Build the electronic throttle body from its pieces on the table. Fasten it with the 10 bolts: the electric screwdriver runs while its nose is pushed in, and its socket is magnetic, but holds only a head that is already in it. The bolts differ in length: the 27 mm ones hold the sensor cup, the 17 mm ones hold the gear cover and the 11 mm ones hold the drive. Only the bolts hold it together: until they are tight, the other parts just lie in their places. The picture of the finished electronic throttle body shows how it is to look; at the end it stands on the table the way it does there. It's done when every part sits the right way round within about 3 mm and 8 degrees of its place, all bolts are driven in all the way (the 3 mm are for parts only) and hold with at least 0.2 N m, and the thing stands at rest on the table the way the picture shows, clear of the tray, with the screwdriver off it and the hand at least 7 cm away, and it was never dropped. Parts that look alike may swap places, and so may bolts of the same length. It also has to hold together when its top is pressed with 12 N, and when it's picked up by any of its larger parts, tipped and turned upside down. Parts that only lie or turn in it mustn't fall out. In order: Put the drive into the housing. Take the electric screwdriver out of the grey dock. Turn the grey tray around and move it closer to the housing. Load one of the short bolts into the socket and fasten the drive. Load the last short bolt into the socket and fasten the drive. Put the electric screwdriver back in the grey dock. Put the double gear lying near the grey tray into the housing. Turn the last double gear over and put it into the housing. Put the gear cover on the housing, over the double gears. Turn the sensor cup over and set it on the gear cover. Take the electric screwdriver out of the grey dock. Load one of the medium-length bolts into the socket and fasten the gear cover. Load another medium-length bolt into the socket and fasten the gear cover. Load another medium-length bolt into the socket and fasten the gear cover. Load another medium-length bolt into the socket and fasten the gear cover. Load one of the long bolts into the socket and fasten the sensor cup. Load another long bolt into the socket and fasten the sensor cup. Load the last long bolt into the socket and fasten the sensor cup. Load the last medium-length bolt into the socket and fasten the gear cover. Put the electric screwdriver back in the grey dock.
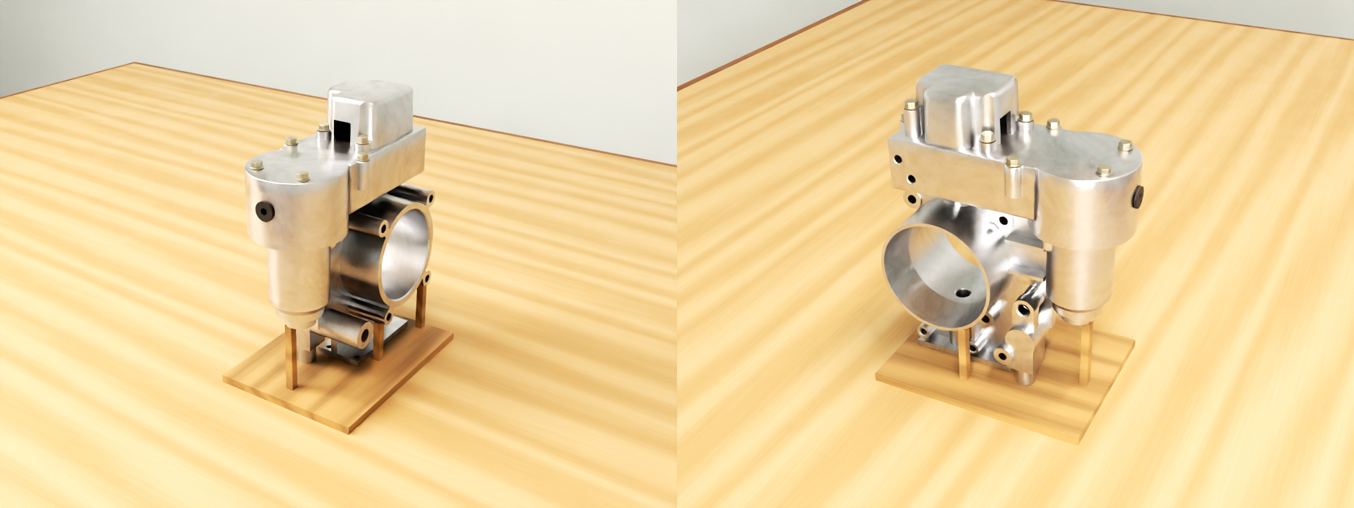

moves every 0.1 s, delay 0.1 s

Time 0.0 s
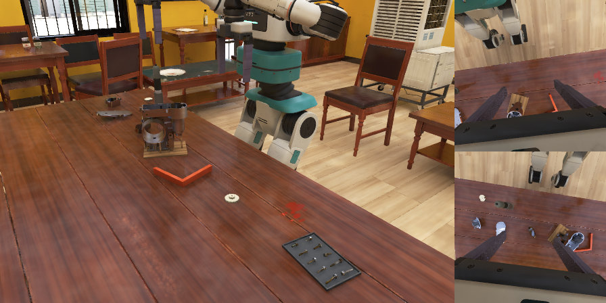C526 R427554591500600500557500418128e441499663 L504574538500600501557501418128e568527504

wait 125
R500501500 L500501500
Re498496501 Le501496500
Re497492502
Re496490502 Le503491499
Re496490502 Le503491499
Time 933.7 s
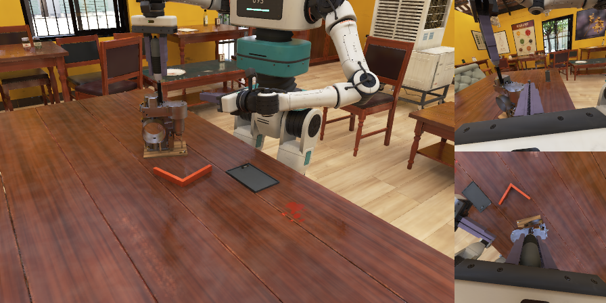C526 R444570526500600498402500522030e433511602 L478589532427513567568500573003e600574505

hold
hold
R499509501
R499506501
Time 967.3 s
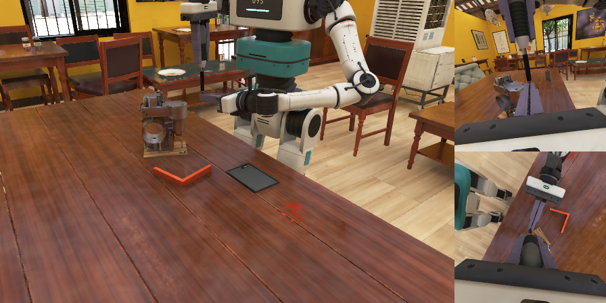C526 R479561532502600500442501419030e439508595 L478589532427513567568499573003e600574505

R500500500500553500500 L500498500
R500500501500554500500
R500500501500554500500
R500499500500554500500
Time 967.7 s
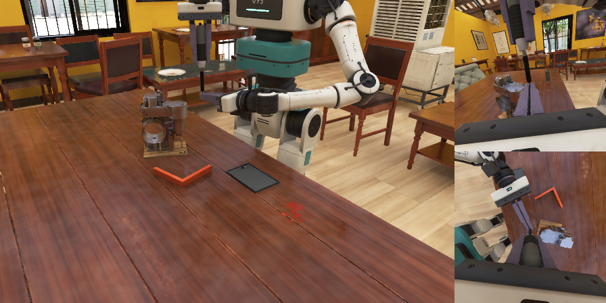C526 R479561532501600499401501487030e439506596 L478589532427513567568500573003e600574505

R500499500500555500500
R500500500500548501500
R500499500500526501500
R500499500500508500500
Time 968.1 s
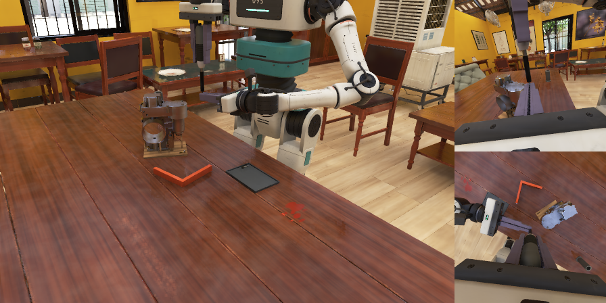C526 R479561531499600498417500556030e439503596 L478589532427513567568499573003e600574505

R499499500500501500500
hold
hold
hold
hold
hold
R500499500
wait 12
L500500500500500500514
hold
hold
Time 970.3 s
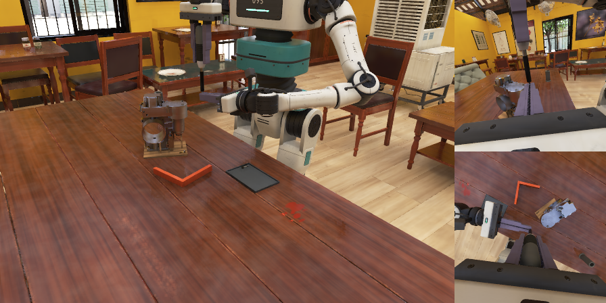C526 R478561531500600498419501558030e439503596 L478589532427513567568499574003e600574505

hold
hold
hold
L501500500
R500495501 L503499498
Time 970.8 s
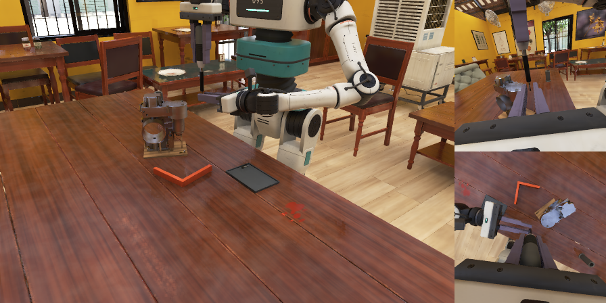C526 R478561531499600498419500558030e439503596 L478589532427513567568499573017e600574505

R499490501 L507500494500500499500
R494485499500499500500 L511504490500499495500
R487484498500497500500 L515509487500498489500
R476487496500494500500 L517514486501497482500
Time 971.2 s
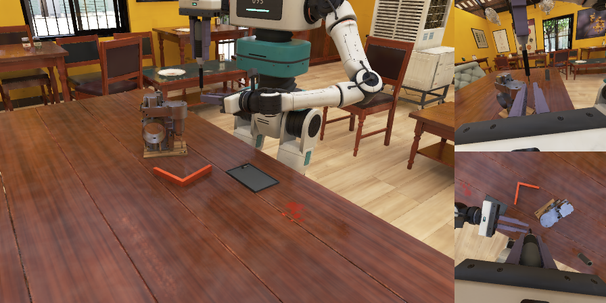C526 R477558531499600498418500558030e439501596 L481590529427515567567497574017e602572504

R466492494500491500500 L517519485501496476503
R458495493500490500500 L516523484500494472500
R454497493500489500500 L516525484500492470500
R452499493500489500500 L516526485499490470500
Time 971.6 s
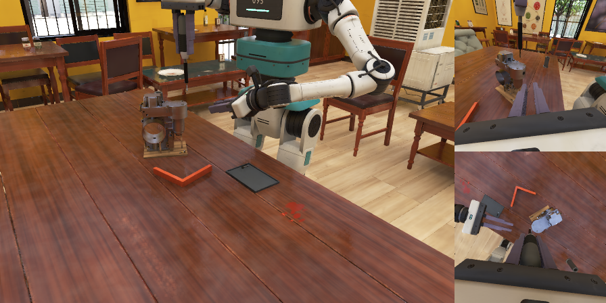C526 R463554529500600499412501547030e437501599 L488597523432539562557475578017e606562498

R453501492499489501500 L517525485498489470494
R454502492499489501500 L517525485498487471500
R458503493500489501500 L517525486497485472500
R467506494500491501500 L518525485495483473500
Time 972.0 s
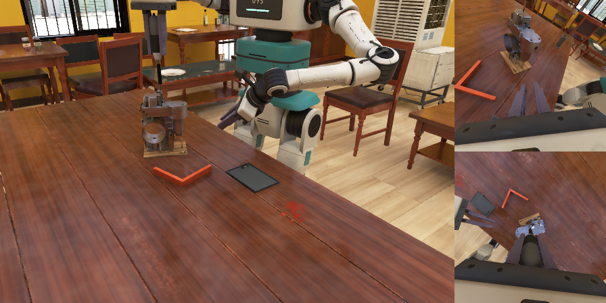C526 R442554527501600498405501531030e436503601 L495609516447569550527458586015e604553492

R478509495499494501500 L519523484494483474500e487488492
R489509497 L520522484493482475500
R496506499500499500500 L519522483492480476500
R500503499 L519522484491479477500
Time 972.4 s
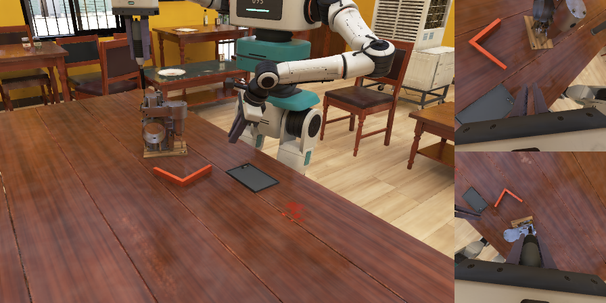C526 R431558525500600498403501522030e436505600 L504619509469590532487463592014e599549489

R501500499 L518521484489480479503
L517518486489482481500
L515515488490484485500
L510510491492488490500
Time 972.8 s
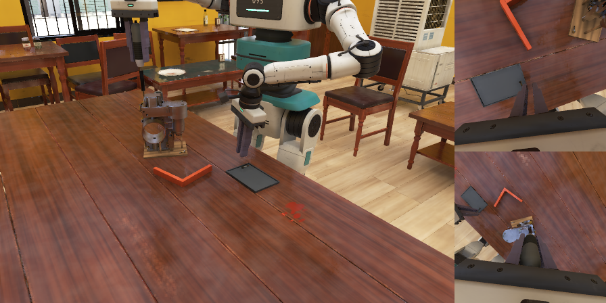C526 R431559525500600499402501522030e436506599 L512629502493599511452487587014e590549488

L506506494495493494503
L503502498498497497496
L501500500
hold
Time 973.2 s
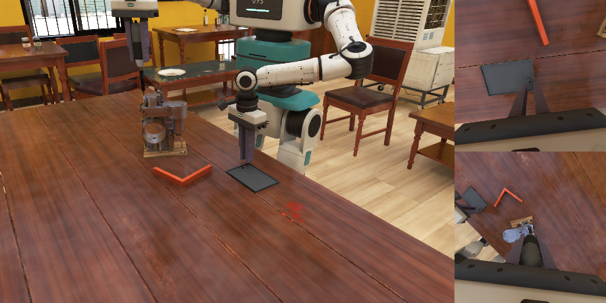C526 R431559525500600499402501522030e436506599 L515632499503600502441500580016e586550489

hold
hold
L500500500
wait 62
L500501500
R500502500 L501505499500502500500
R499505500 L501510497500503500500
